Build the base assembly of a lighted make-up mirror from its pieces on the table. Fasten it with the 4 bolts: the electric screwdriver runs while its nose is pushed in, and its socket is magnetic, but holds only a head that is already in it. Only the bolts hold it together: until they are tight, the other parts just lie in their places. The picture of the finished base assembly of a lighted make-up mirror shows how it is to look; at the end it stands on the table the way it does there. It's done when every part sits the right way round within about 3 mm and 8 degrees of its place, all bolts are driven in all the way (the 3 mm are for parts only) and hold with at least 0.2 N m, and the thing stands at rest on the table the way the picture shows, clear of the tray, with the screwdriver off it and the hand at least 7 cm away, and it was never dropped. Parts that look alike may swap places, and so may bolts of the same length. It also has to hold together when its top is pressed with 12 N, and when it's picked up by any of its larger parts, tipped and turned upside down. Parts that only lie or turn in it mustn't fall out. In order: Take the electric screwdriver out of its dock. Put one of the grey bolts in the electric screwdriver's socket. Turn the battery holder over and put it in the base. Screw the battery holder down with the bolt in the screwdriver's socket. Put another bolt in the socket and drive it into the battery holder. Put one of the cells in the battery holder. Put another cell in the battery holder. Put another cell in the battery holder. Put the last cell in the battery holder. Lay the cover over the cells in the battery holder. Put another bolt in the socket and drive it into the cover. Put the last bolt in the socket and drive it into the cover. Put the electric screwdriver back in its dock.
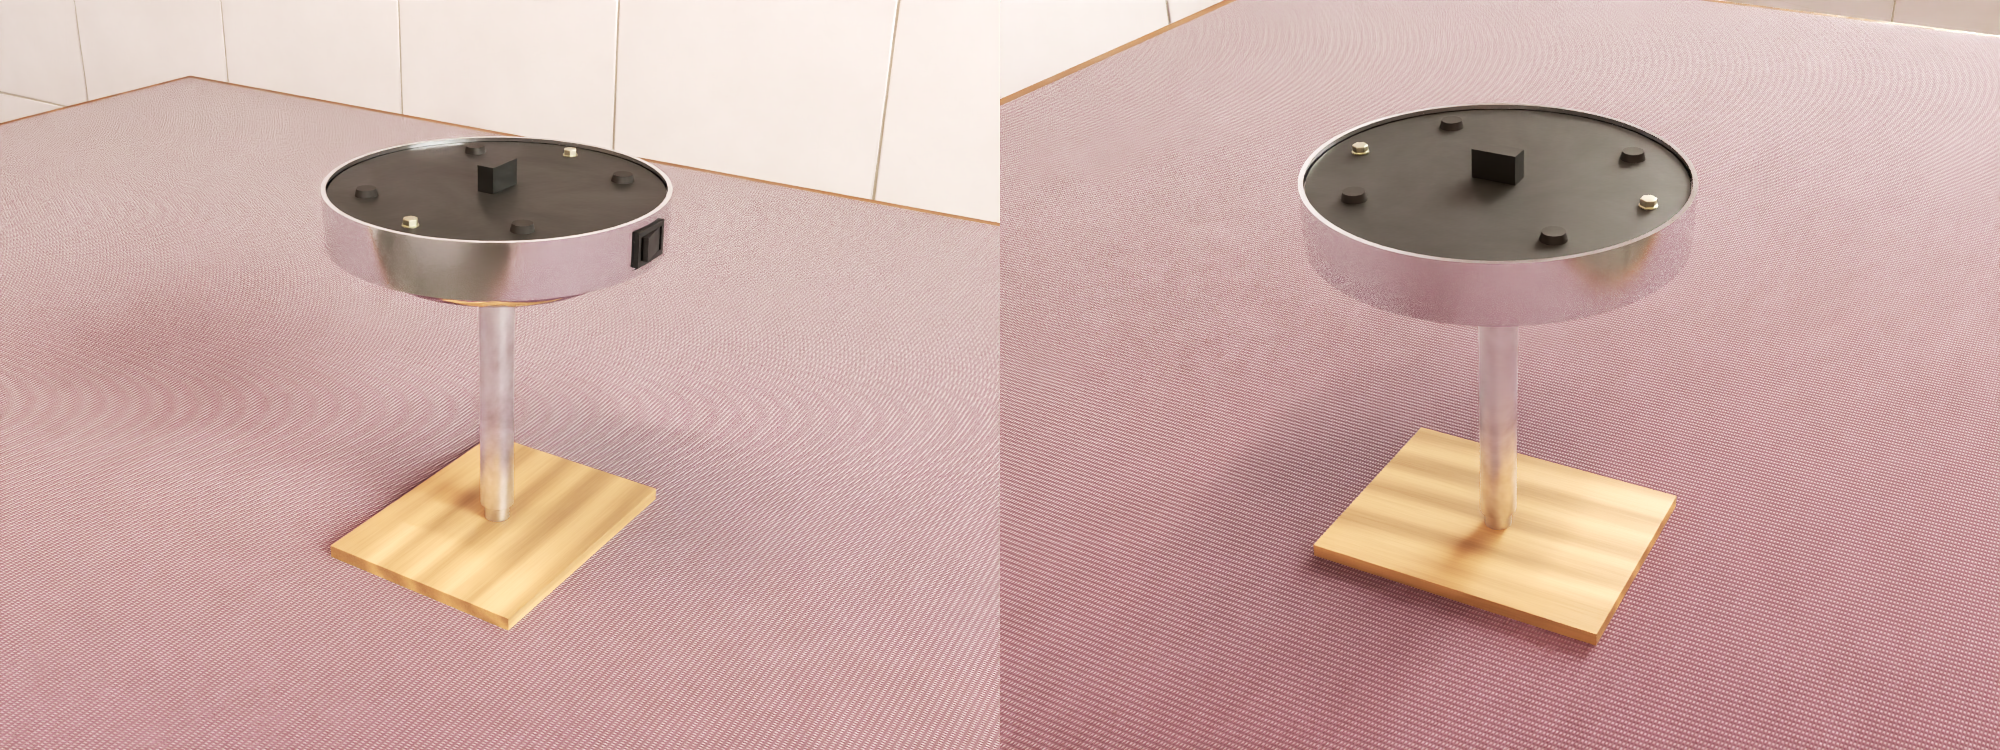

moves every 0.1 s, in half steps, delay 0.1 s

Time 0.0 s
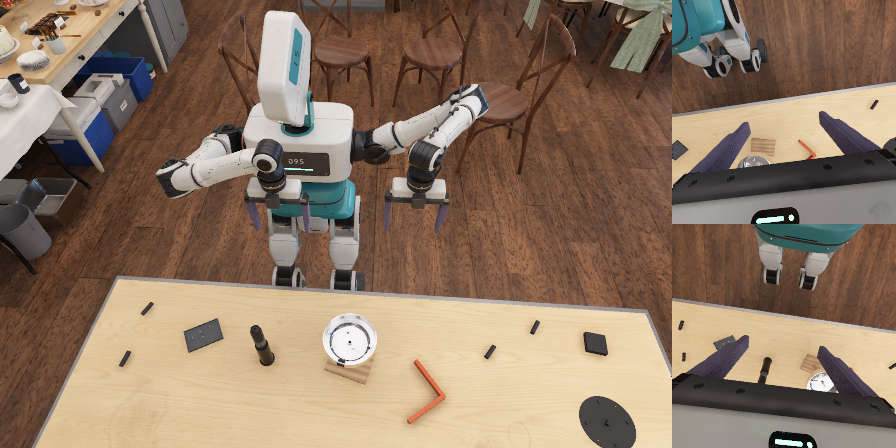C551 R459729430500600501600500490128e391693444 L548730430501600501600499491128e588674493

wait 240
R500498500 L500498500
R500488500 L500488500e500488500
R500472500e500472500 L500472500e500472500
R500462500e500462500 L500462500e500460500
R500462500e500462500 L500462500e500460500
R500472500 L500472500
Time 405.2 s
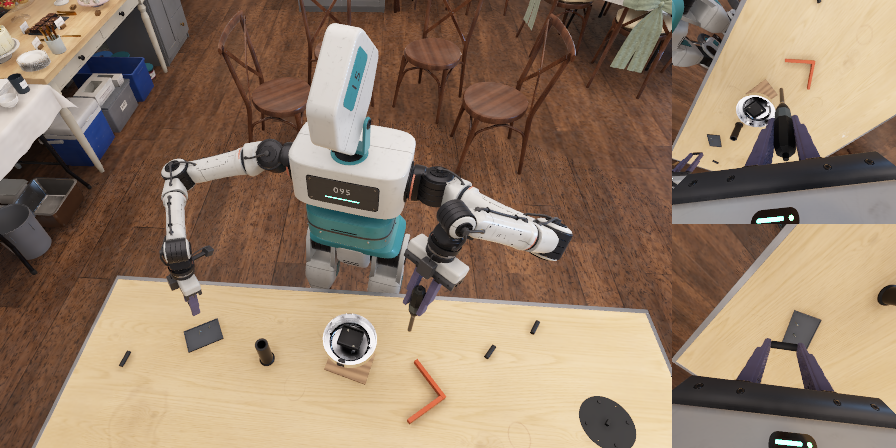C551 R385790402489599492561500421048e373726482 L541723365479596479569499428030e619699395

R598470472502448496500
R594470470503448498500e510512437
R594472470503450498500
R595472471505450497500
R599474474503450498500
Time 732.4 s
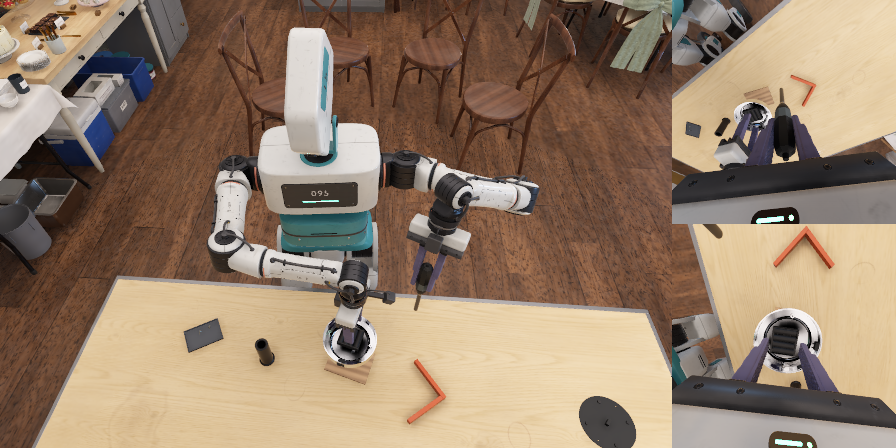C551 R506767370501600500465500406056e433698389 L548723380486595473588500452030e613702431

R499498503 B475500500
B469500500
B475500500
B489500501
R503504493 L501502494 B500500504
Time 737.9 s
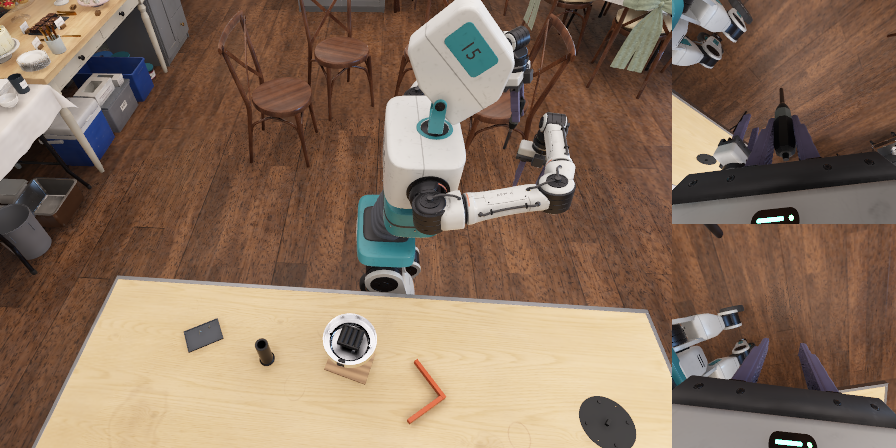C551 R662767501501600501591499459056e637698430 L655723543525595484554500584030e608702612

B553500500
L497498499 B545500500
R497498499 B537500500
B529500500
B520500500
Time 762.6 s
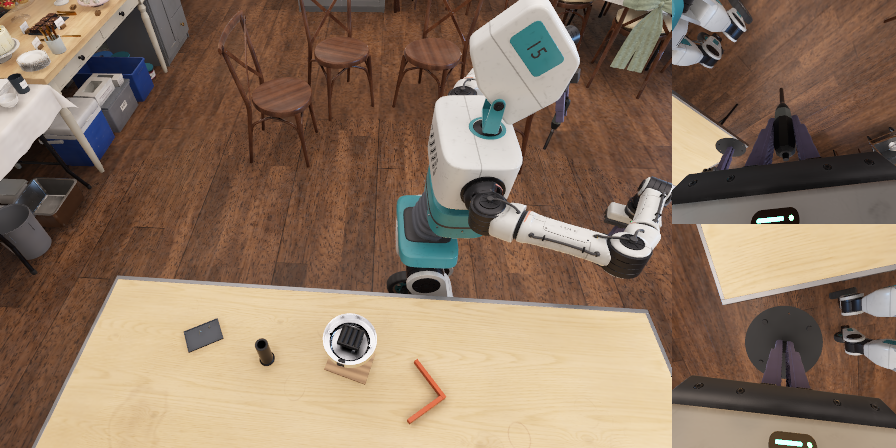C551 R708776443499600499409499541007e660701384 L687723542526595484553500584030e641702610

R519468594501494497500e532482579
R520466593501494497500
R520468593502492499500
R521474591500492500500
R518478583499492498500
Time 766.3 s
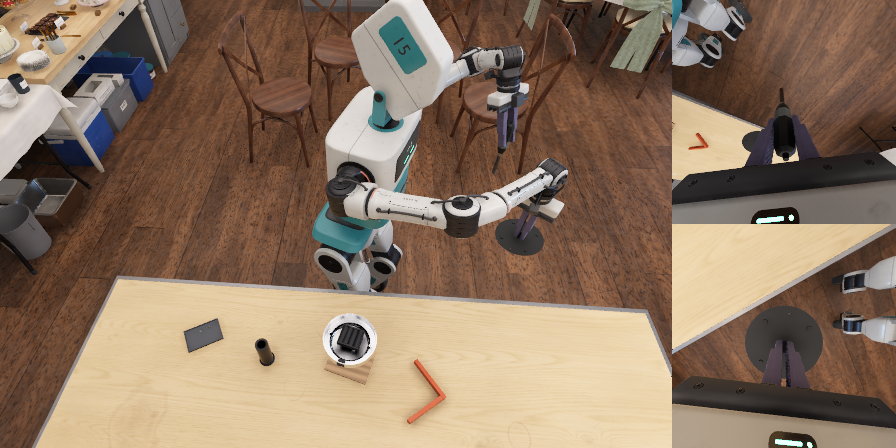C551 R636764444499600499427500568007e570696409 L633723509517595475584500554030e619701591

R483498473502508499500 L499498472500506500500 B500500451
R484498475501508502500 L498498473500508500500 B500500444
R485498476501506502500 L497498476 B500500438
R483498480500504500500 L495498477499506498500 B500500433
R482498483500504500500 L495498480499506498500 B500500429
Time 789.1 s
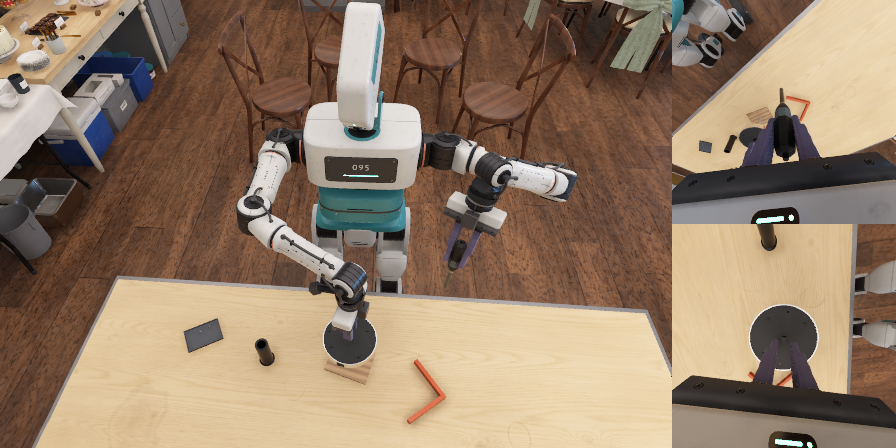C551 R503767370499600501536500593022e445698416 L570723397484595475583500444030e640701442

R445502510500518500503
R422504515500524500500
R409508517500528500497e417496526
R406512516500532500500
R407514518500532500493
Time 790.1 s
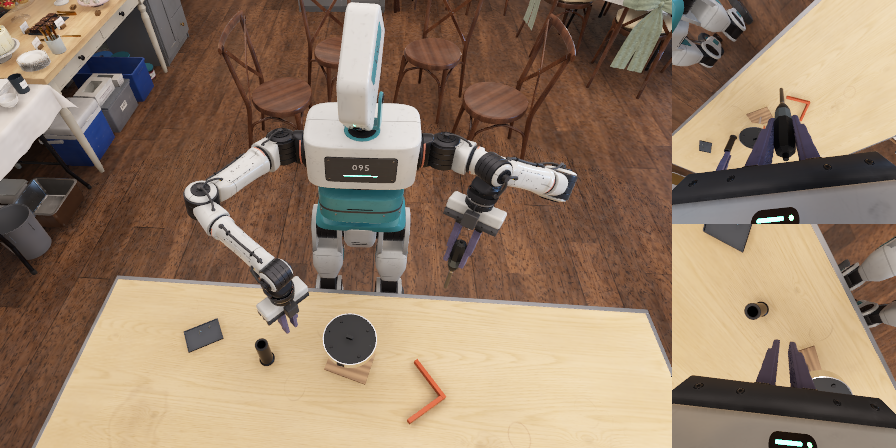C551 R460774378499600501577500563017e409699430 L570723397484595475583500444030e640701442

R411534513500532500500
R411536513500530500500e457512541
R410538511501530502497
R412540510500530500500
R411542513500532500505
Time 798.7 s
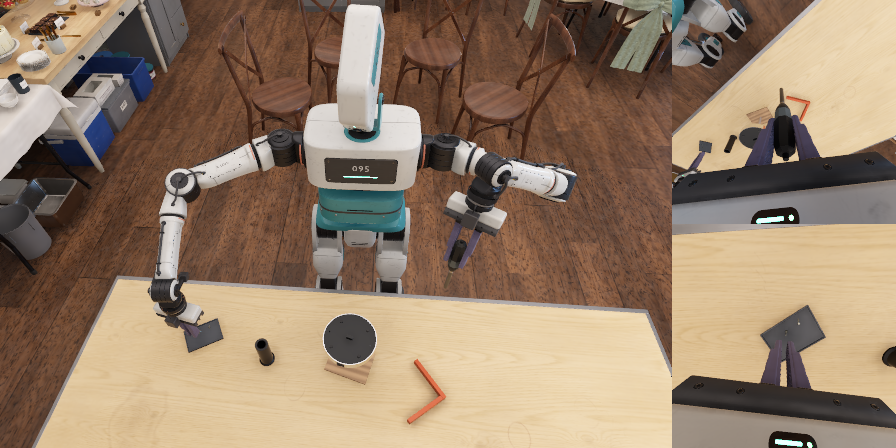C551 R381810390500600501596500471009e385714459 L570723397484595475583500444030e640701442

R503524505499490498500
R503528505499490498500
R502524503500492500500
R503518501
R503512501500498500500
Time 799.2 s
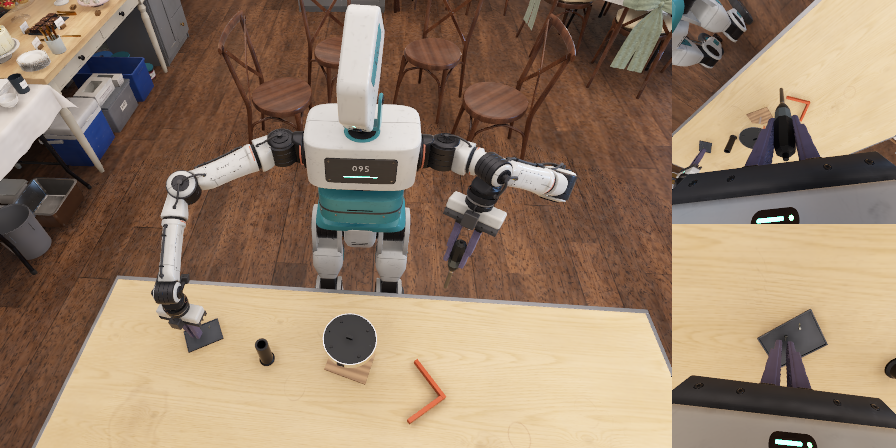C551 R381816391501600501597500478009e386716458 L570723397484595475583500444030e640701442

R500510500
R498510501
hold
R500502500
hold
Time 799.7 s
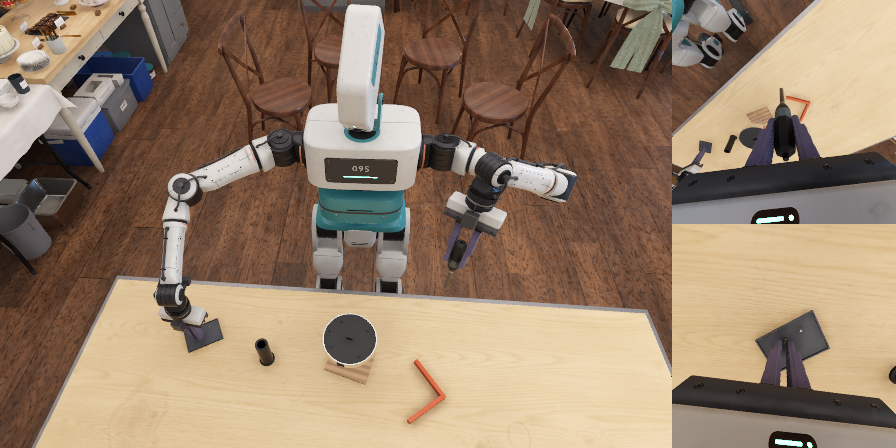C551 R381818391501600501598500478009e386717458 L570723397484595475583500444030e640701442

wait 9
R500500500500500500497
hold
hold
hold
hold
R500500500500500500497
hold
hold
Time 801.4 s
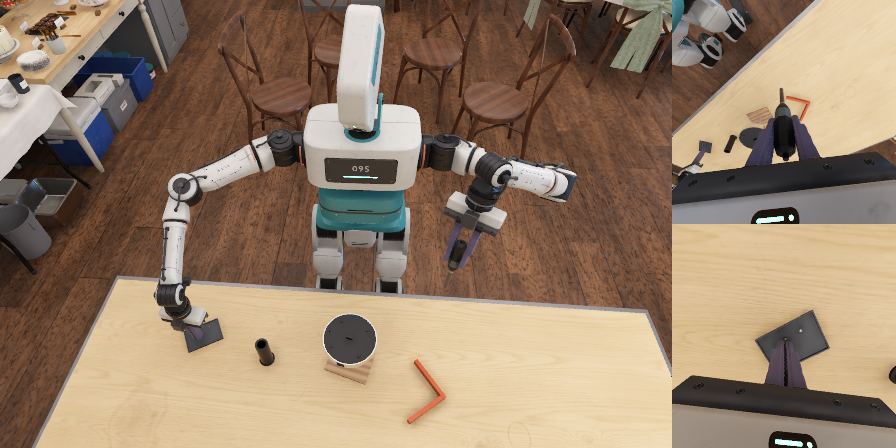C551 R381818391501600501598500478002e386717458 L570723397484595475583500444030e640701442

R500500500500500500508
hold
hold
hold
hold
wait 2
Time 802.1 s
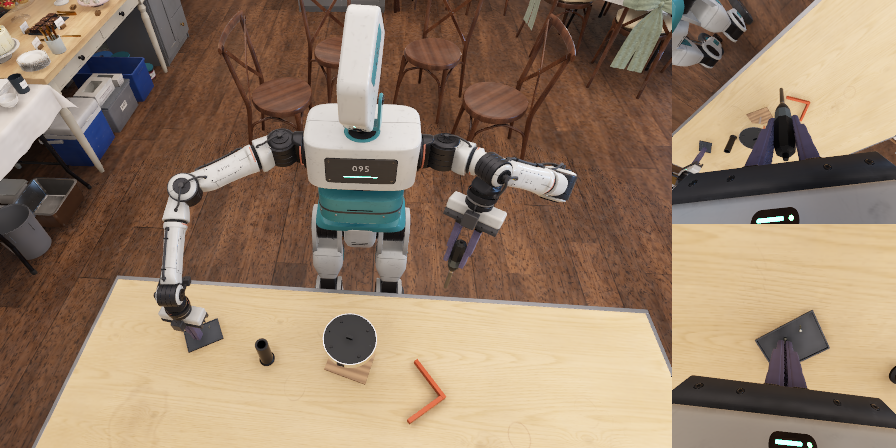C551 R382818391501600501598500478002e386717458 L570723397484595475583500444030e640701442

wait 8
R500496500
R500480500
R502466499
R501466502
R500474500
R498486501
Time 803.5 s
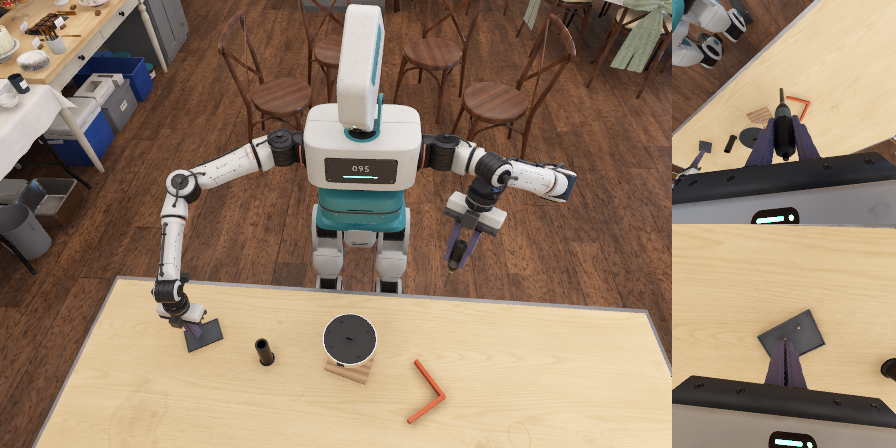C551 R382813391500600501598500478002e385715460 L570723397484595475583500444030e640701442

hold
hold
hold
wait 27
R503500501
R523494502499508494500
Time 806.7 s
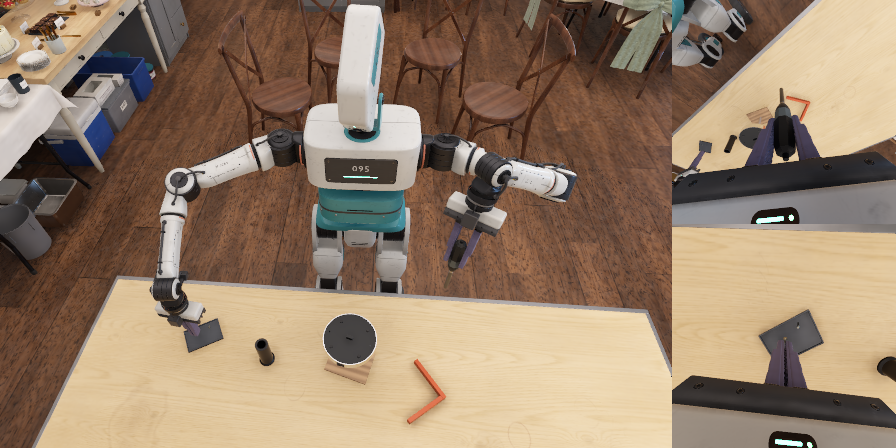C551 R382811391501600501598500478002e385714460 L570723397484595475583500444030e640701442

R550486504499516484500
R578478508500524474500
R598472510503530467500
R606468512506534464500e493492516
R606468512507534462500
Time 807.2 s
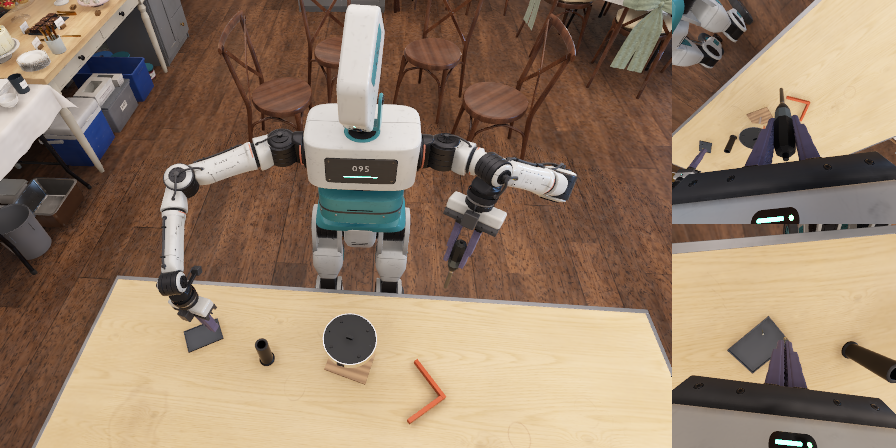C551 R400805393521598500589481459002e383714464 L570723397484595475583500444030e640701442

R605470510507534462500
R607472509510534463500 L498498501
R609468508513532461500 L481498500
R607464506516530462500 L457498499
R605464506518528461500e502502499 L432496500
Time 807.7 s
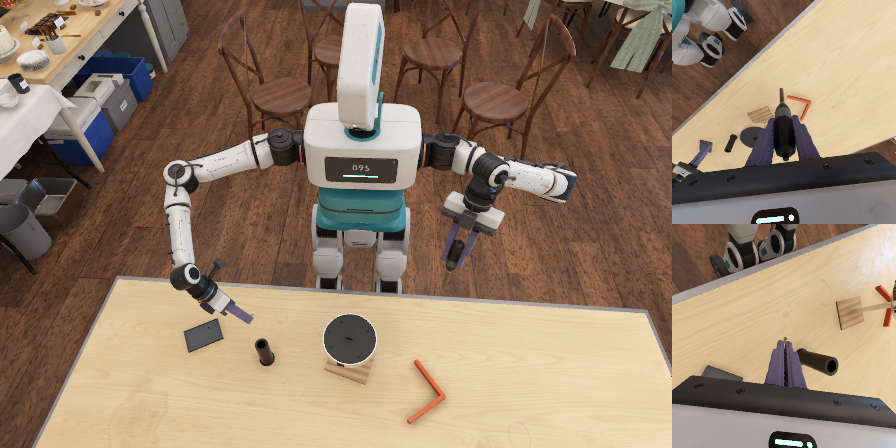C551 R430796395552585497561460431002e382714467 L568723397484595475583500444030e639701441

R605464506519528462500 L415492503
R607462509519526462500 L408492503e441466443
R610460514522524463500 L406494504
R608456515525524461500 L404494505
R606454512525522461500e505510490 L404496505e423472451
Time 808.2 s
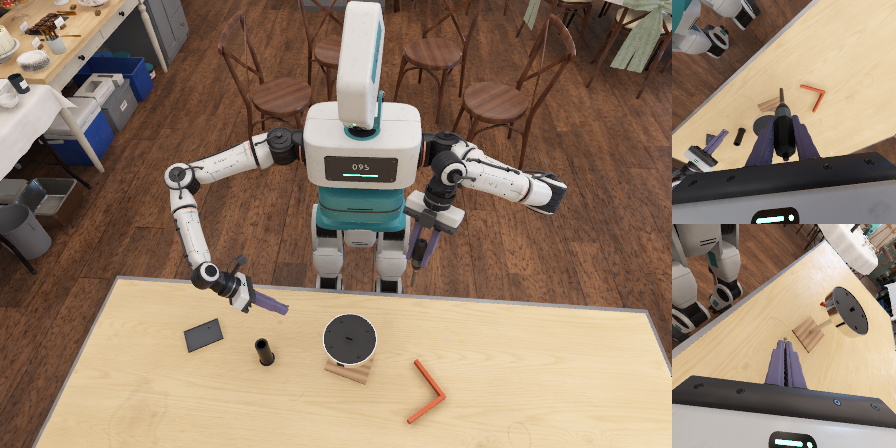C551 R459786397577563495526461412002e382716467 L544722398484596475583499444030e625694425

R604456508526518463500 L404498501
R602458505528516461500e512532481 L403496499500502500500
R600462509530516460500e513550487 L402494497
R598460510529514463500e516560492 L403492499
R591462510527510467500e522562493 L416494501498500501500
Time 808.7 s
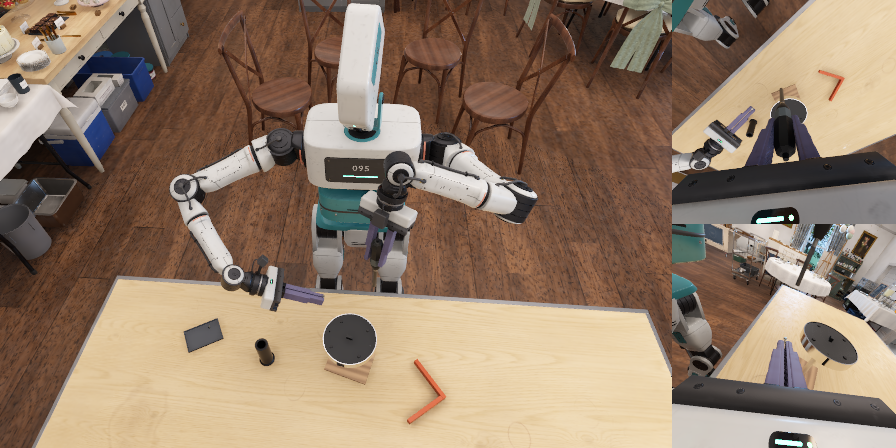C551 R487774399594533493500482402002e385723463 L517722398485596476583499444030e601687414

R577470506524508471500e525560494 L428496502
R557476505518506477500 L449498501
R537480503511504484500e514538500 L467498500
R520488502506502491500 L484498501
L496498500
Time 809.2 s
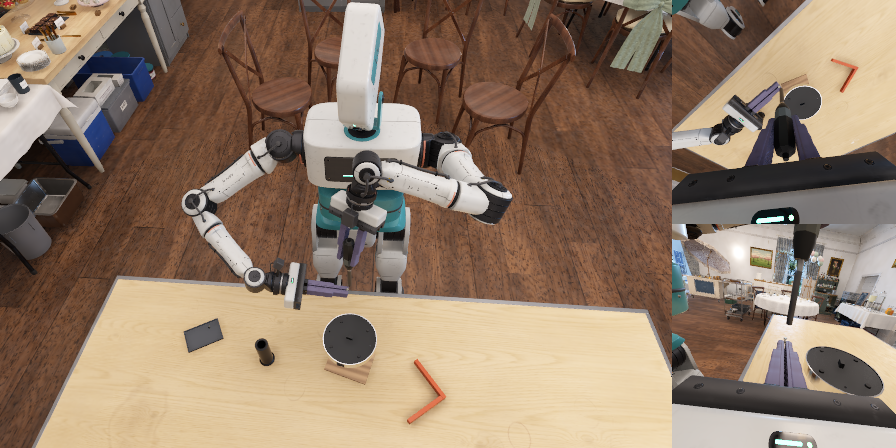C551 R503767400599513492492501400002e390737461 L502721398485596475583499444030e585684410

hold
hold
hold
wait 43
L501508502
L502522503
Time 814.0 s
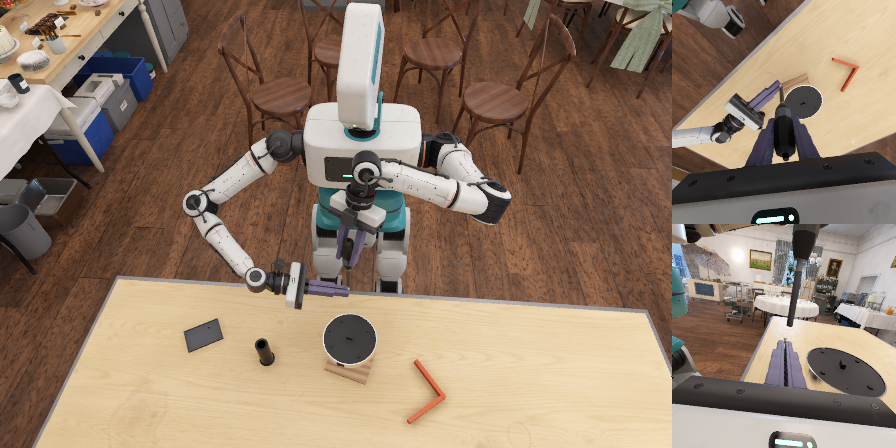C551 R504767400599513492492501400002e390738462 L502721398484596475583499444030e584684410

L501526502
L501520502
R500498500 L501512502
R500498500498500501500 L500506500
R500498500497500499500e503512505 L500502500
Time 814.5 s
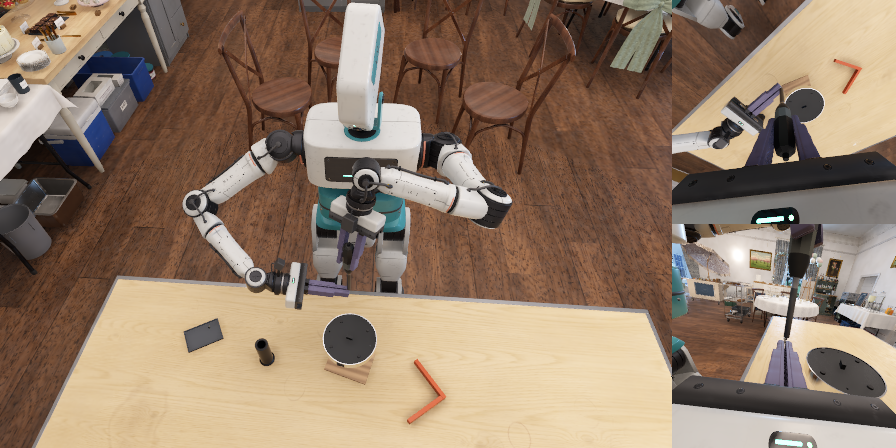C551 R504767400599513492492501400002e390738461 L502727398484596475583499444030e585687410

R500496500500500496500 L501504502
R502494499e506518506
R502494499500500496500 L501506502
R502494499499500494500 L499508503
Re506516506 L498510501
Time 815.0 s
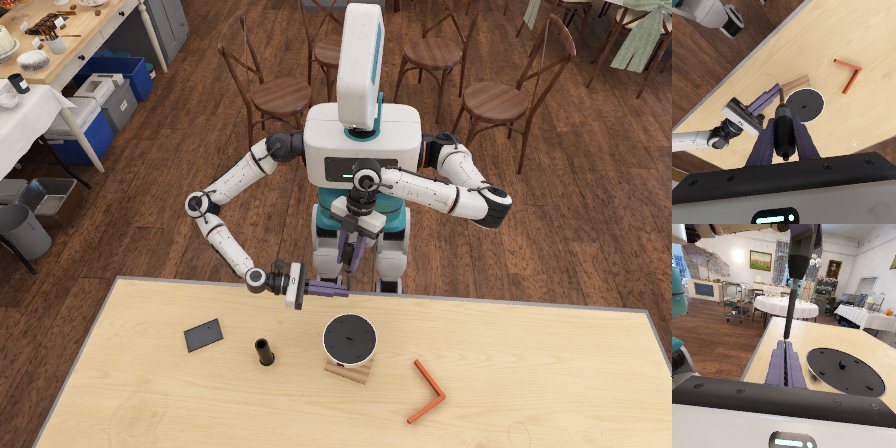C551 R504767400599512492492501400002e391741463 L502727398484596475583499444030e586687410

R500496500 L498510501
R501496502501500497500
L499508503
L499510503
R500496500 L501510502
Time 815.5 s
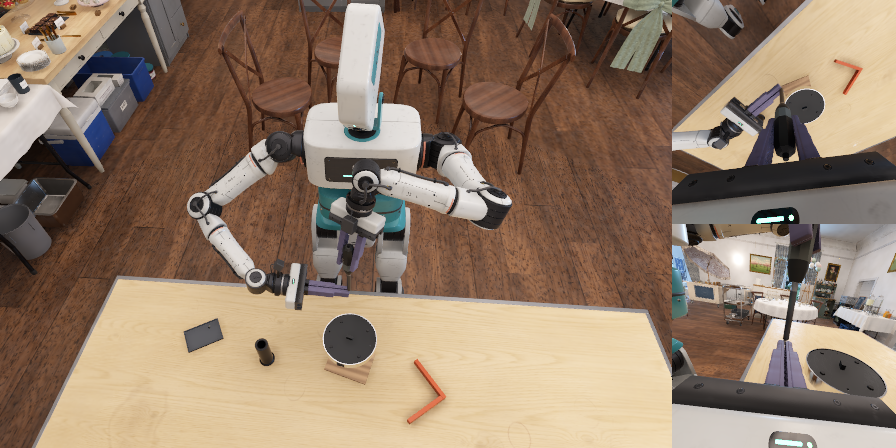C551 R504767400599510492492501400002e392743464 L502728399484596475583499444030e586688410

L500508500
L500508500e503498501
L500510500
R500496500499498498508 L501512502
L501514502
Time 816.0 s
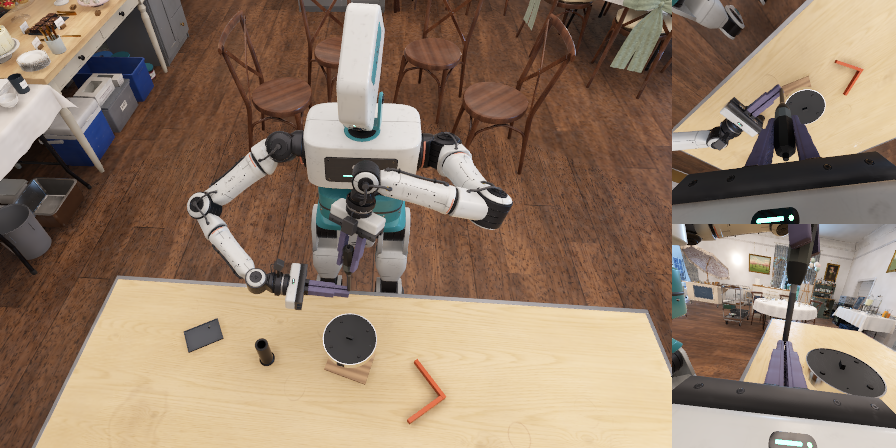C551 R504767400599510491491501400003e392743464 L502729399484596475583499444030e586687410

R500500500500500500500 L500498500500500500500
hold
hold
hold
R500500500500500500508
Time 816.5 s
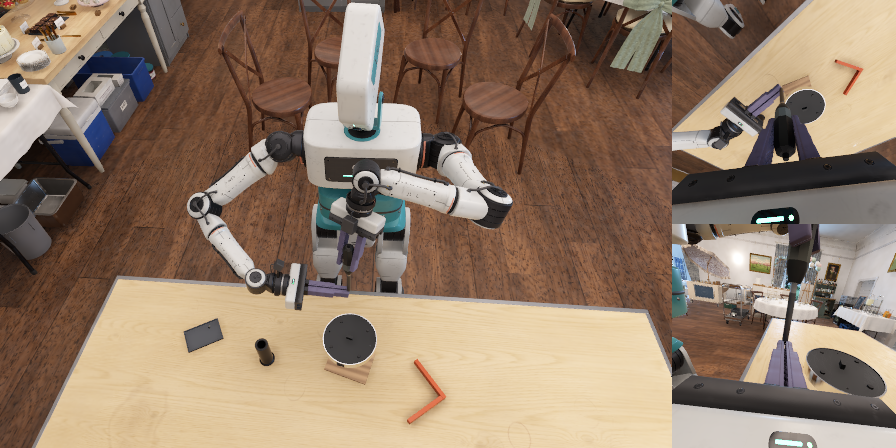C551 R504767400599511492492501400002e392743464 L502729399484596475583499444030e586687410

R500498500
hold
hold
hold
hold
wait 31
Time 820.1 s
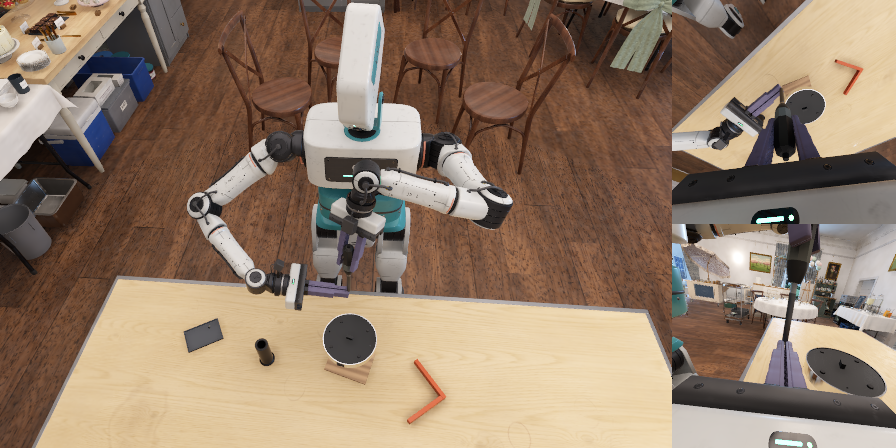C551 R504768400599511492492501400002e392743464 L502729399484595475583499444030e586687410

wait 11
R500498500501500497514
R500498500501500497512
hold
hold
hold
hold
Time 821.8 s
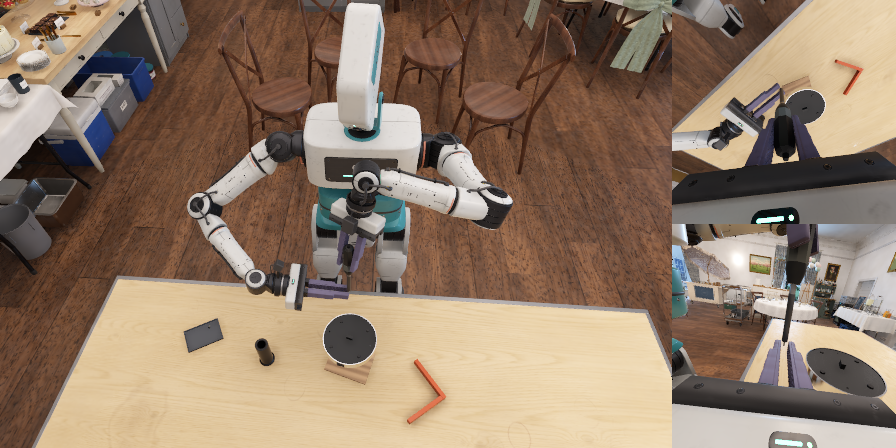C551 R504767400599510492492501400016e392743464 L502729399484596475583499444030e586687410

hold
L500492500
L500486500
L501480502
L501478502
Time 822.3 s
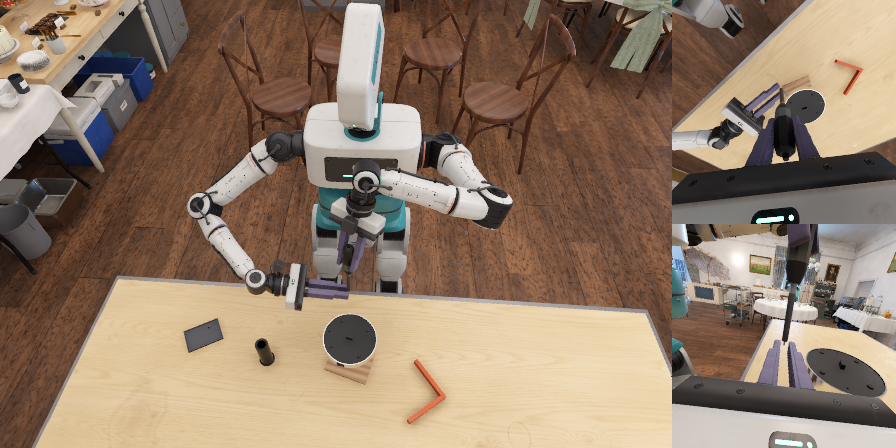C551 R504767400599510492492501400014e392744464 L502728399484596475583499444030e586687410

R488496500 L500476500
R472490501e491498520 L498476501
R463488504e489500528 L498484501
R459488506e487500529 L498494501
R464488503
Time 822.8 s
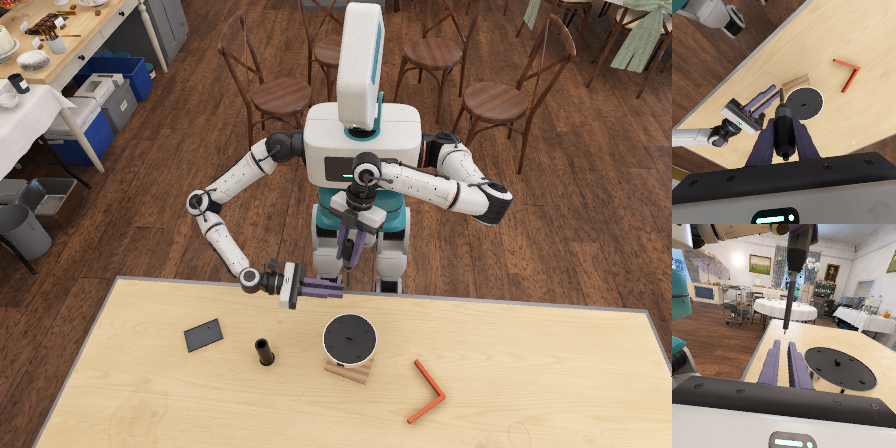C551 R499766400599510492492501400014e391743467 L502723399484596475583499444030e585684410

R473492502498500501500e493498516
R485496502
R496500500
hold
hold
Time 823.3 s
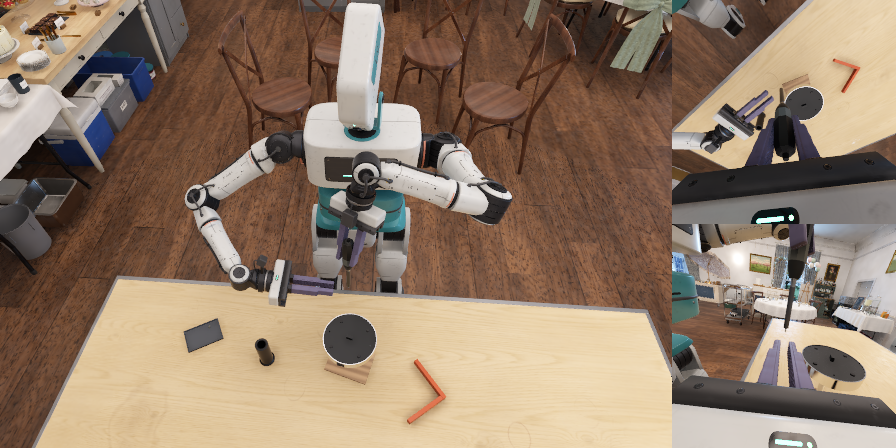C551 R492764401599511492492500400014e389743471 L502723399484596475583499444030e585684410

hold
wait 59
L502500496
L511506476
L520512452
L528518431
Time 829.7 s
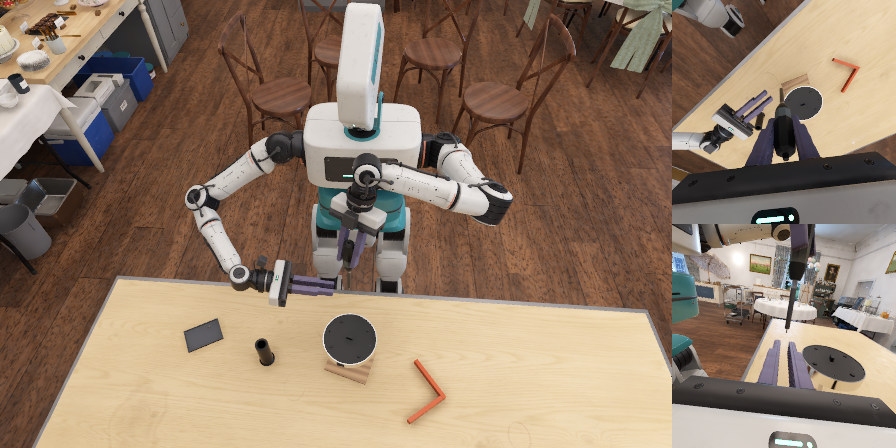C551 R493764401599510492492500400014e389743471 L503724397484596475583499444030e586685410

L532520419
L535520412
L535518412
L533518416e512512500
L525514426
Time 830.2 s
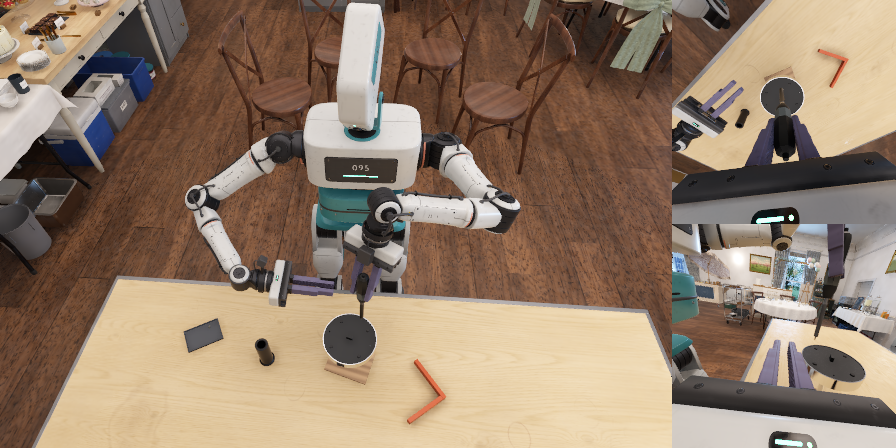C551 R493764401599511492492500400014e389743471 L511729375484596476583499444030e592692410

L518512446
L510514468
L505516485
L501516494
hold
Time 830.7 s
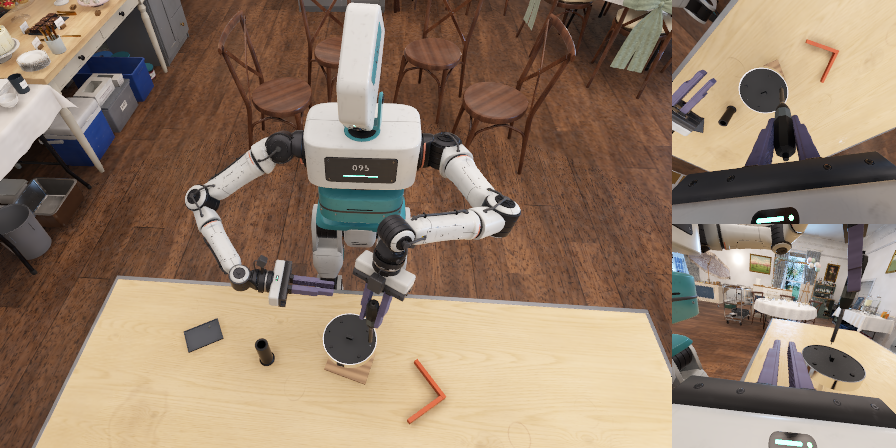C551 R493764401599511492492500400014e389743471 L516734362484596475583499444030e593695409

L500500500
hold
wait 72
L501500502
L503504501
L503506501
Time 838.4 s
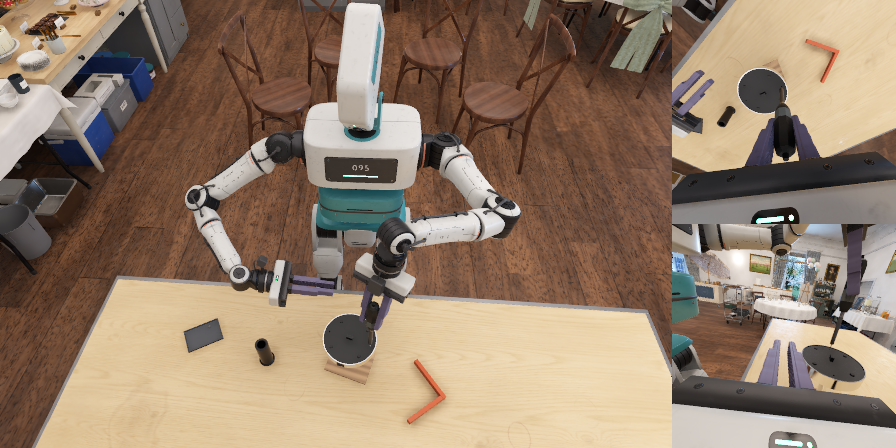C551 R493764401599511492492500400014e389743471 L516735362484596475583499444030e593696409

L503506501
L503506501
L501506502
L501504502
L500504500
